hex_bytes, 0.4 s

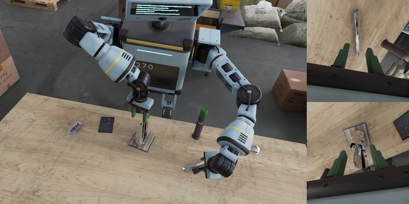R -5 793 757, 0 100 0, -90 0 44, 52. L 308 917 592, -6 84 54, -7 -54 84, 38. Base. Camera 1007, 5 67 74, 100 -8 0

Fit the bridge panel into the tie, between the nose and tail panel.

8008008008008008008627B876F8B16019B659B921800800800
